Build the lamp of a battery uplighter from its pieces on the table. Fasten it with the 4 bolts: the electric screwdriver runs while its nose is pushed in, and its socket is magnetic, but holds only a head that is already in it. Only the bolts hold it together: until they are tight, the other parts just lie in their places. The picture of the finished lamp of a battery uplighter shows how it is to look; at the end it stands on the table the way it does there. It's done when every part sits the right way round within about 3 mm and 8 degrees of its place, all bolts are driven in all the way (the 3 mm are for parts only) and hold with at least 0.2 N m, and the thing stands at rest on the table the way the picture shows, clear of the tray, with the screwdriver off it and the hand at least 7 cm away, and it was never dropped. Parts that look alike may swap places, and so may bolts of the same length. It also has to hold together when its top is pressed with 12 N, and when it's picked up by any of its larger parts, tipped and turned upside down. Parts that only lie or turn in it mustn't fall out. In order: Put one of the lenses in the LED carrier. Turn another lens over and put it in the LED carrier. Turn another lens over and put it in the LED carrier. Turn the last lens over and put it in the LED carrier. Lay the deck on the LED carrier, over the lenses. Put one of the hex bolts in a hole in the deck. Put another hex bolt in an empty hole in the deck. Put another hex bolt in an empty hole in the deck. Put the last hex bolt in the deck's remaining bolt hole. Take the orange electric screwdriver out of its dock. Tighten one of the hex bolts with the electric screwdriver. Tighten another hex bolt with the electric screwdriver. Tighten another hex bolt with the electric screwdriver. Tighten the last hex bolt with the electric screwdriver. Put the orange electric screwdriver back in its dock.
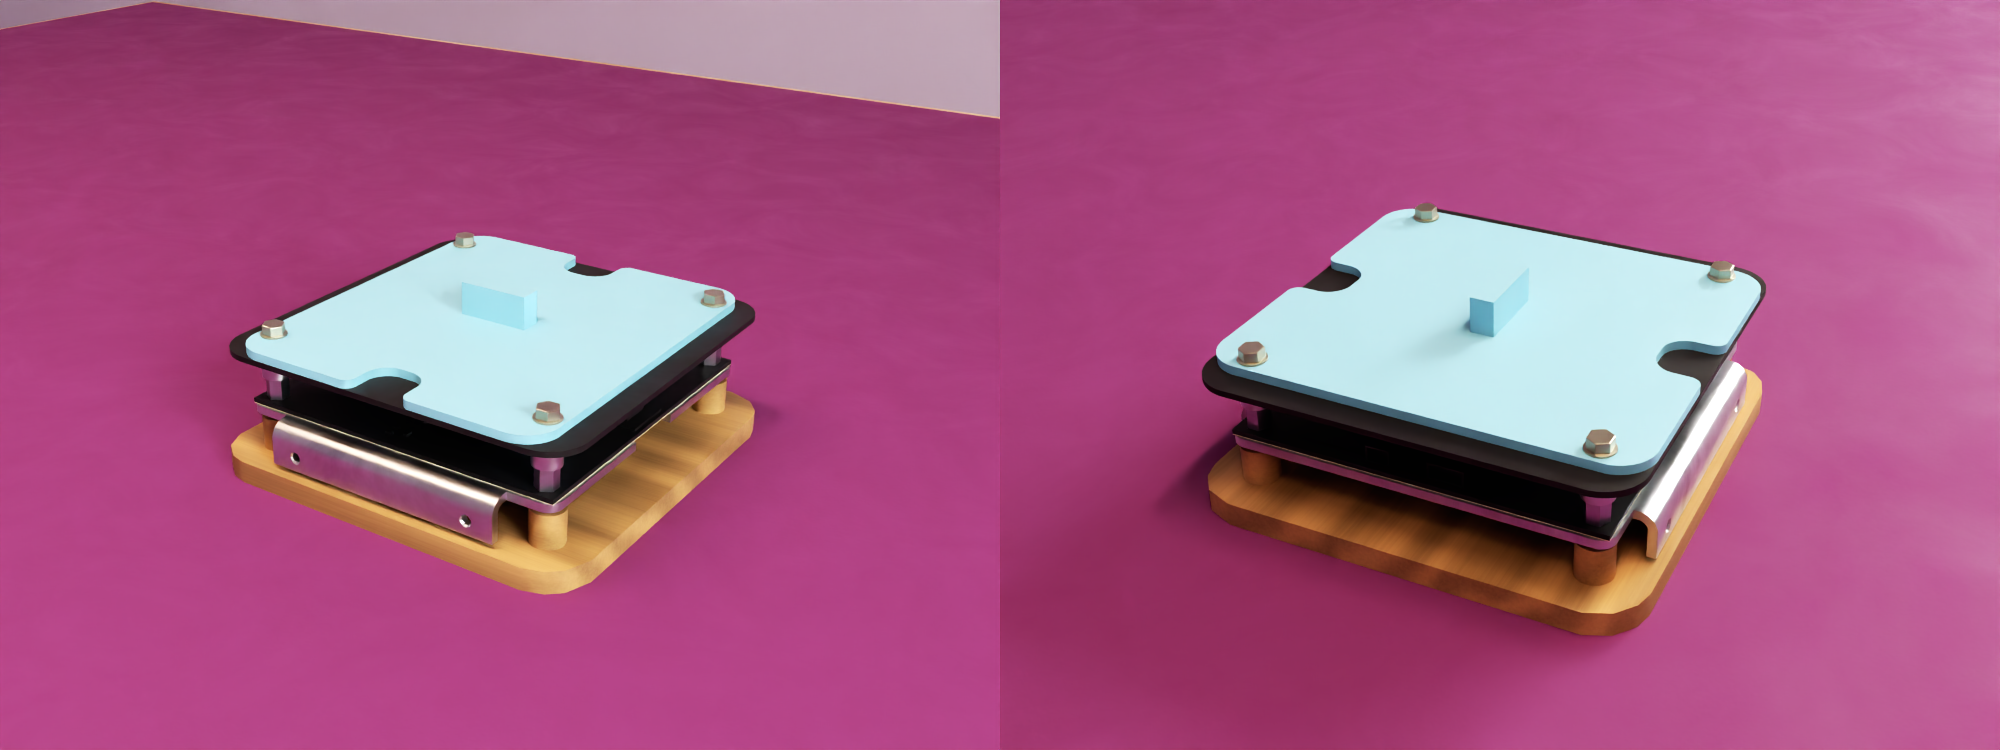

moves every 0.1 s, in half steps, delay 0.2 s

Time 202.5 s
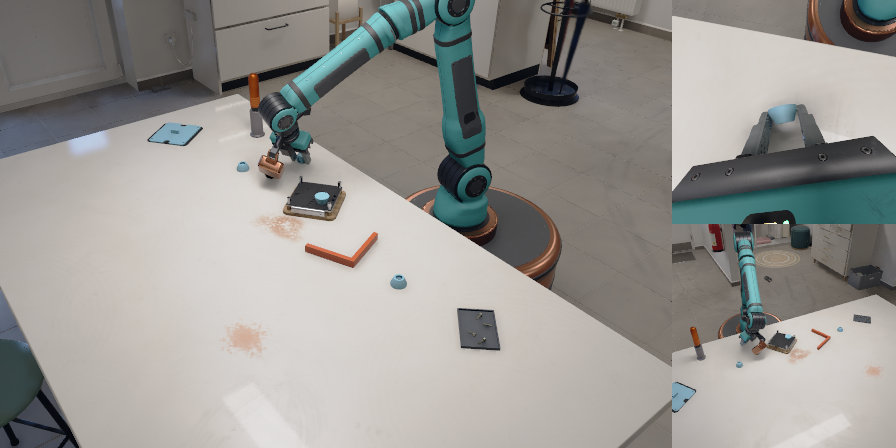C534 R477728668524586545589499455037

hold
hold
hold
R501498502500500500509
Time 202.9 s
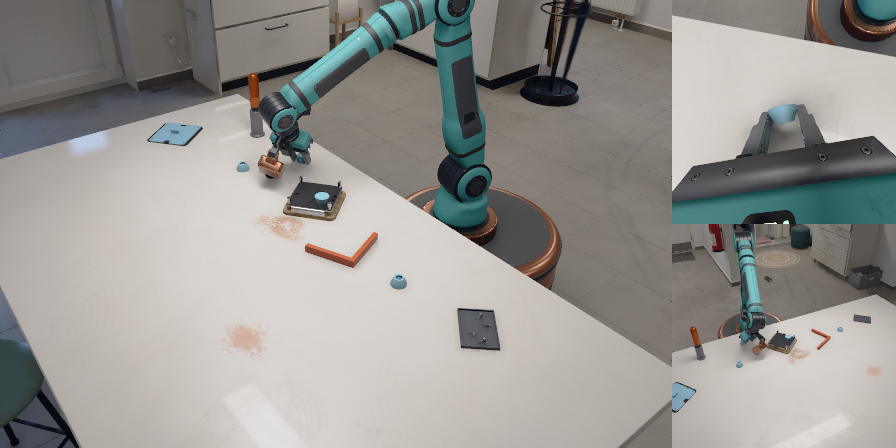C534 R477728668523586545589499455037

hold
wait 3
R500498497
R499498496
R498498494
